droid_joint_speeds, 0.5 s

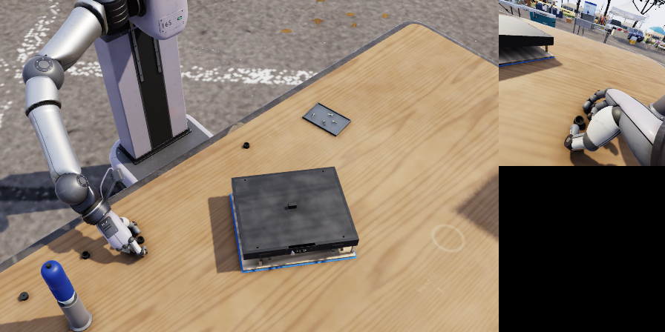R joints 85 69 72 56 -38 -39 -12, 574 -436 764, 11 52 -85, 96 -28 -4, 21, tips 14 17 91, 13 65 92, 6 36 62, -8 34 55. Torso joints 648. Base. Camera 1203 -682 1788, -47 43 -77, 66 75 1

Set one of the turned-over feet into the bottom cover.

[0.12, 0.04, -0.04, 0.06, -0.09, -0.04, 0.10, 0.76, 0.000, 0.000, 0.000, 0.000, -0.005, -0.001, 0.000, 0.000, 0.002, 0.000, 0.000, 0.000, 0.000, 0.000, 0.000, 0.000]
